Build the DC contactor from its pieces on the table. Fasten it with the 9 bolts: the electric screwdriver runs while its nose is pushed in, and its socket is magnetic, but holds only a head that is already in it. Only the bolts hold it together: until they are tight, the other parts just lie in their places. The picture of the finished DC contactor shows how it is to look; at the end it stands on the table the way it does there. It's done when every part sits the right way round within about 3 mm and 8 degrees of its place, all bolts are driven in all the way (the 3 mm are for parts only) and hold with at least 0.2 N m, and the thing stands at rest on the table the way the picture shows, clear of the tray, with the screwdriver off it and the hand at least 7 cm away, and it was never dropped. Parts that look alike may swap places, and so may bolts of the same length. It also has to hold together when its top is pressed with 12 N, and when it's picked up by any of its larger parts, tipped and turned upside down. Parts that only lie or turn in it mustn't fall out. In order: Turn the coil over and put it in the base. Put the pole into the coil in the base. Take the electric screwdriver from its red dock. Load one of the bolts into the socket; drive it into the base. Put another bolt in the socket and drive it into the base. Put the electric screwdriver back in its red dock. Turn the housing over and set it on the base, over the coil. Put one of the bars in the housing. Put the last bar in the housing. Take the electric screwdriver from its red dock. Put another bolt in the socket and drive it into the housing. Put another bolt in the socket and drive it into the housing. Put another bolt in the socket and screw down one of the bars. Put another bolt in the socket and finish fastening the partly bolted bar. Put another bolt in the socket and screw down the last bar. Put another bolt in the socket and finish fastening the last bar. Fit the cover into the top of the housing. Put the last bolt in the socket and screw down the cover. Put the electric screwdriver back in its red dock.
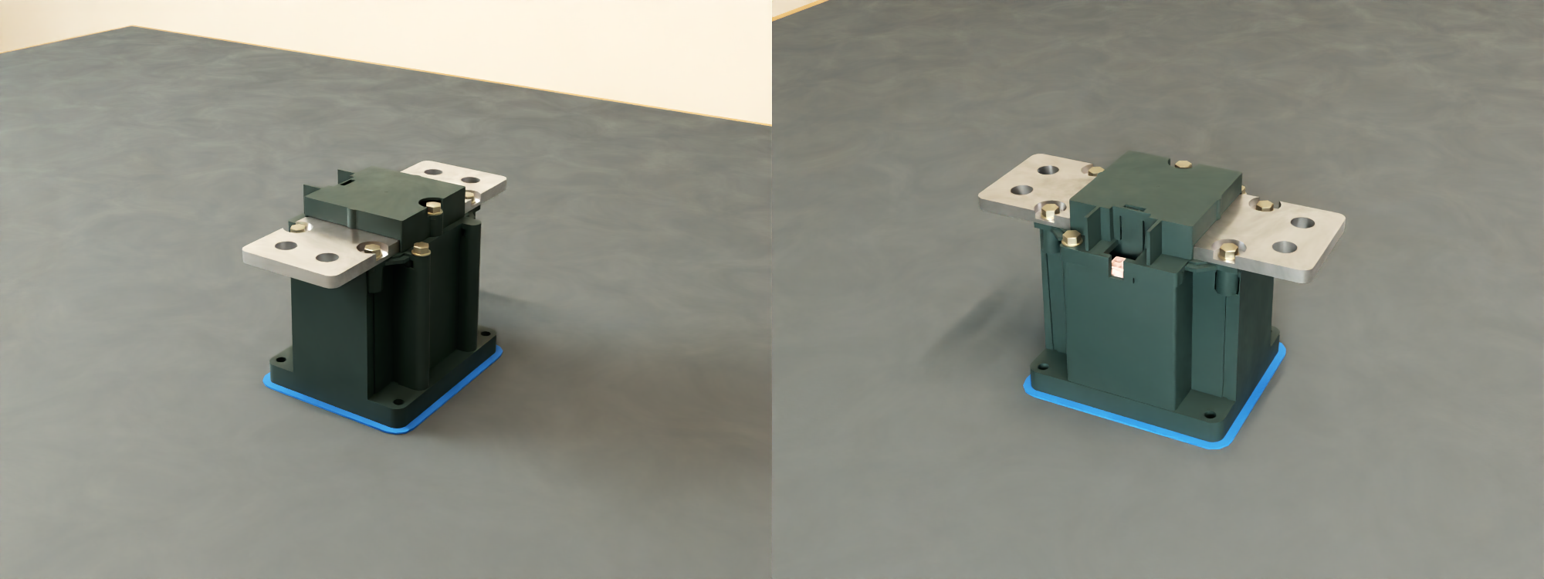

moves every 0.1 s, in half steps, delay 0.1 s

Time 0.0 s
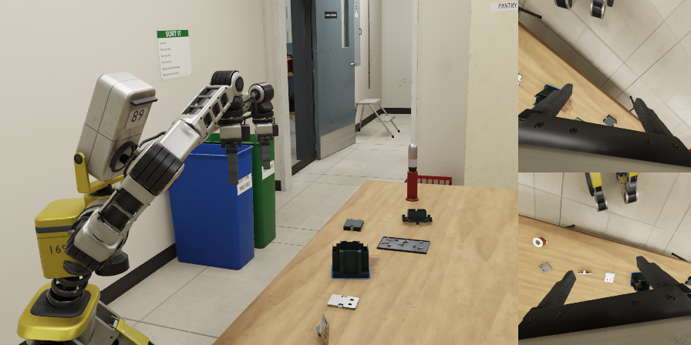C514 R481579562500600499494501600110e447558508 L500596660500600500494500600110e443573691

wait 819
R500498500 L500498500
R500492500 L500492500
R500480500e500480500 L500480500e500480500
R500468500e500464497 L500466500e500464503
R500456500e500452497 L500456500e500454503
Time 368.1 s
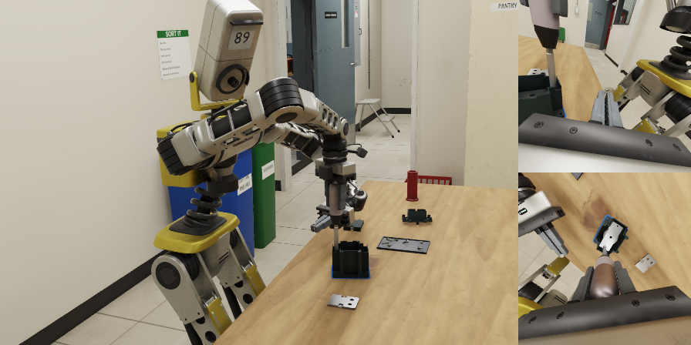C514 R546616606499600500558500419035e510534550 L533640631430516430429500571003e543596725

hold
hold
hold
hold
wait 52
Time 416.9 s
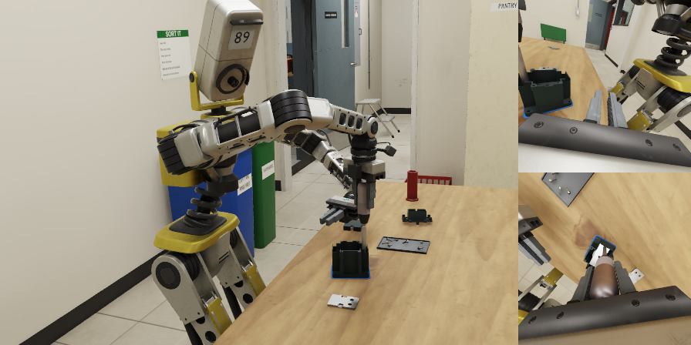C514 R565615603500600500557500418035e515541555 L542638640430516430429500570013e543593727

R500510500
hold
R500510500
R500510500
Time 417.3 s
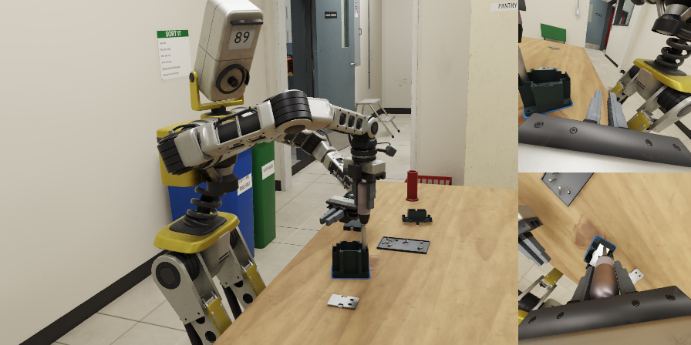C514 R565615603499600500557500418035e515541555 L542638640430516430429500570013e543593727

hold
R499510499
hold
hold
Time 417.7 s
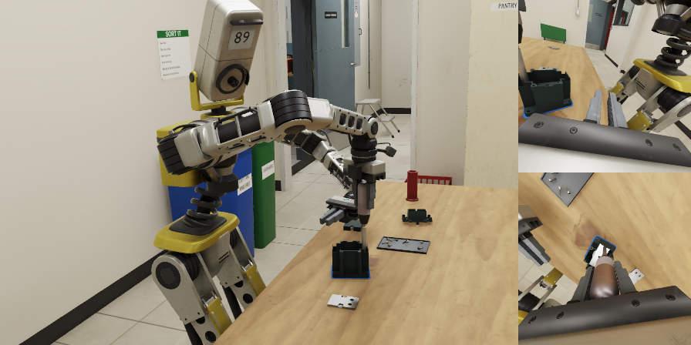C514 R565616603499600500557500418035e515541555 L542638639430516430429500570013e543593727

hold
hold
hold
hold
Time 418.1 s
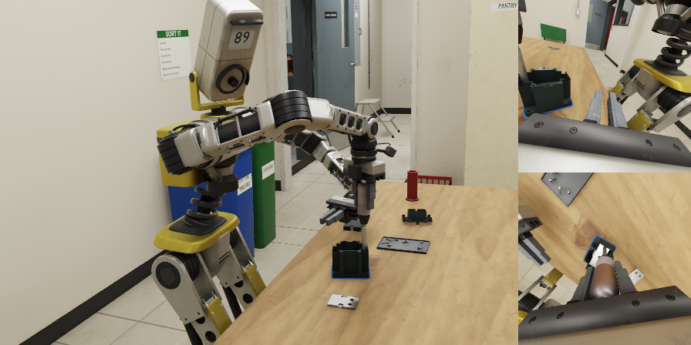C514 R565616603500600500557500418035e515541555 L542638639430516430429500570013e543593727

hold
hold
hold
hold
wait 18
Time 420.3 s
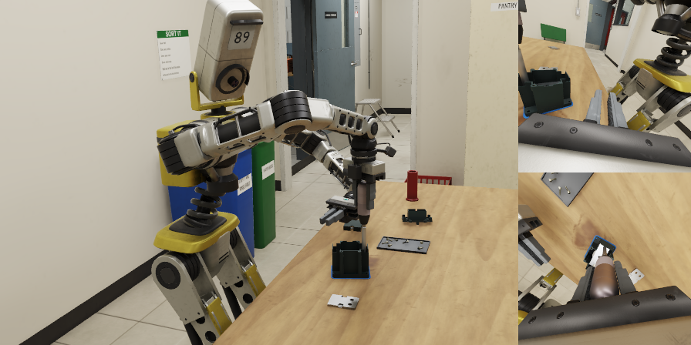C514 R565616603500600500557500418035e515541555 L542638639430516430429500570013e543593727

hold
hold
hold
hold
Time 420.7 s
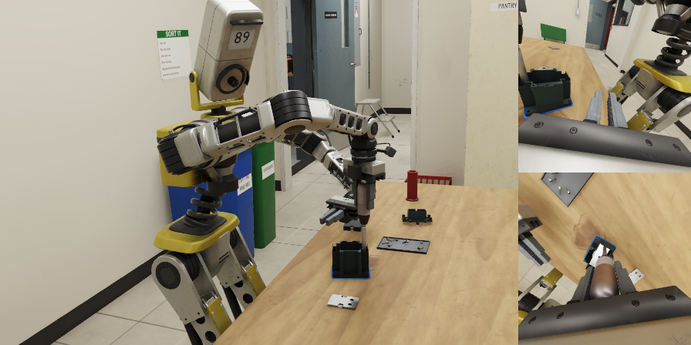C514 R565616603500600500557500418035e515541555 L542638639430516430429500570013e543593727

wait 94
R500502500 L503494500
R500490500 L508482500501496501500
R500472500 L518458499505488509540
R500450500e490470504 L530430500509474519540
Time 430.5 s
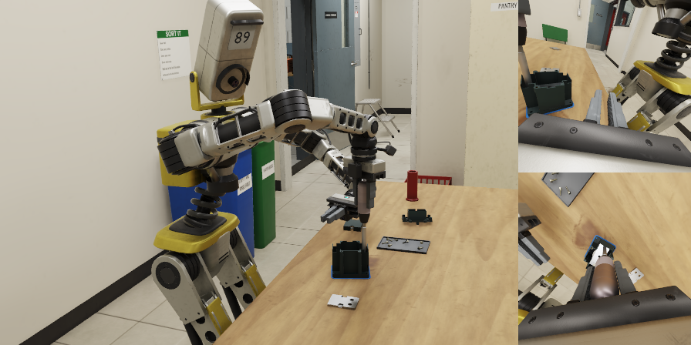C514 R565615603499600500557501418035e515541555 L543636640432515429428499569013e543592728

R494438505501498501500 L537410499513464526540
R485450516504496504500 L543404496513462529513
R473470533509492510500 L539412492510466529500
R456486556520486519500 L528430486505474523500
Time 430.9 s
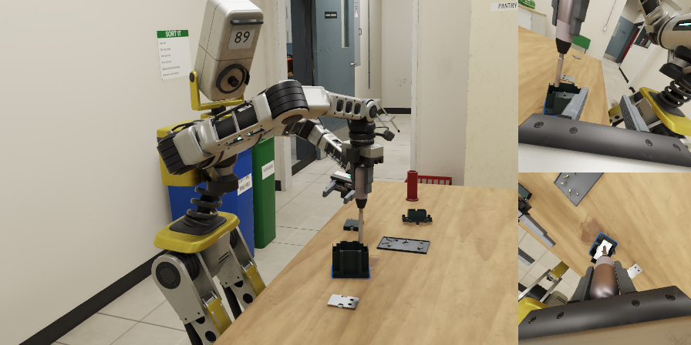C514 R563604605497600502559504419035e513536555 L551617639449511415415478548058e539581735

R444498572526480525500 L512454478502484514500
R444506570526482522500 L498478472501492507500
R456510556520486517500 L490494471
R473508536512492510500 L488502475
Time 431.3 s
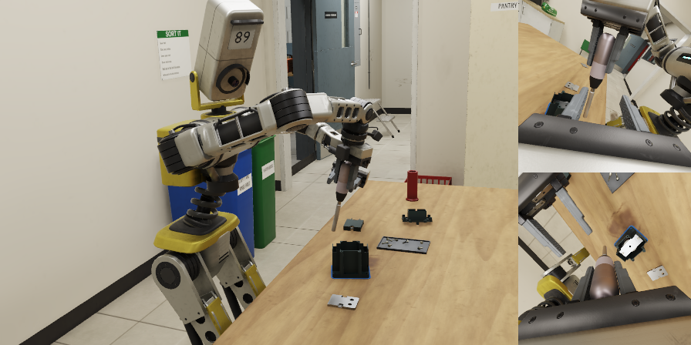C514 R552604619480596518566527430035e516540556 L553609634457509410413469538058e537576738

R485506519505496506500 L492502483
R494502508 L496502493
hold
hold
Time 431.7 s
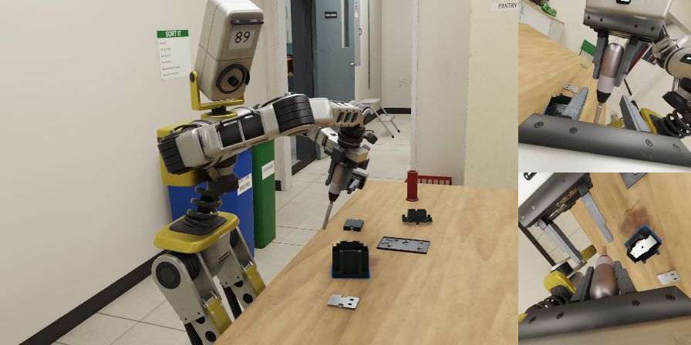C514 R549605623476595521567532433035e517543556 L552609631457508410413469538058e538578737

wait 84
L499500496
L494500487
L488500478499500499500
L487502471
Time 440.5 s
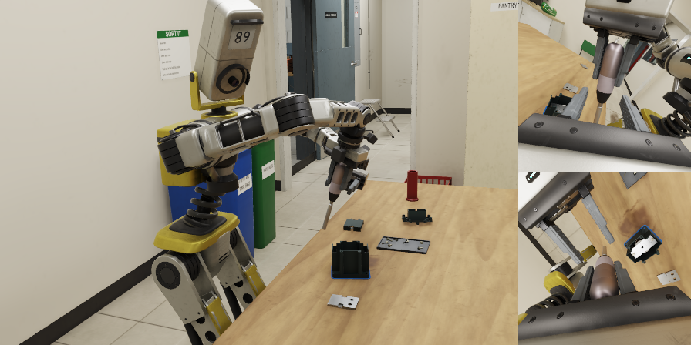C514 R549605623476595521567532433035e517543557 L551609630457508410413469538058e538578736

L487504471
L487502474
L488502478
L490502480
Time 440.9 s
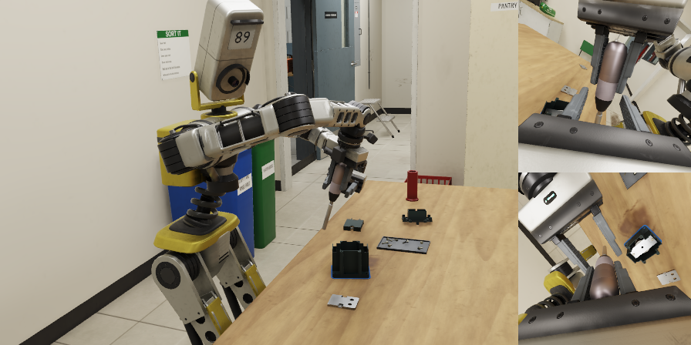C514 R549605623476595521567532433035e517543557 L549609624457508410413470539058e540582734

L494500484
L496500493
hold
L499500499
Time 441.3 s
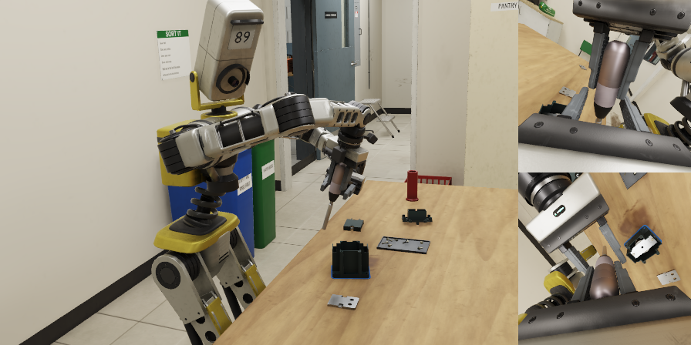C514 R549605623476595521567532433035e517543557 L547610621457508410413470538058e541583733

L500500500500498500464
hold
L500500500500500500500
L500500500
